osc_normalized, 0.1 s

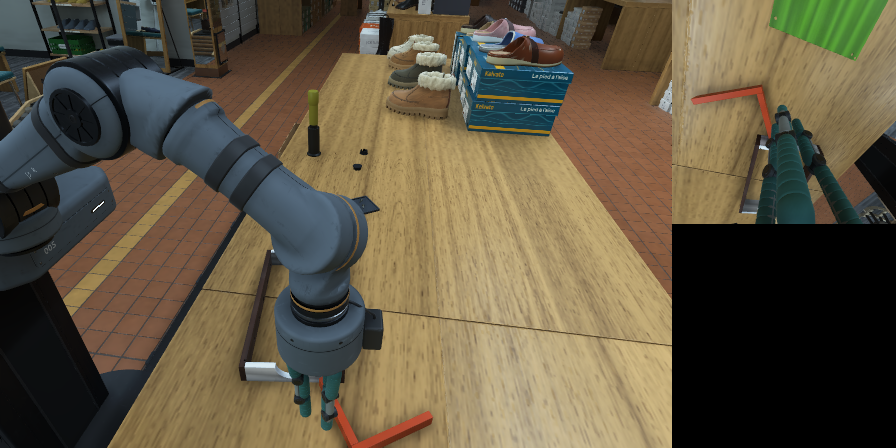R 642 -176 81, 0 0 -100, -40 -92 0, 24. Base. Camera 700 -494 610, -11 82 -57, 99 14 2

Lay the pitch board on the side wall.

[0.000, 0.000, 0.000, 0.000, 0.000, 0.000, 0.62, 0.000, -0.179, 0.001]
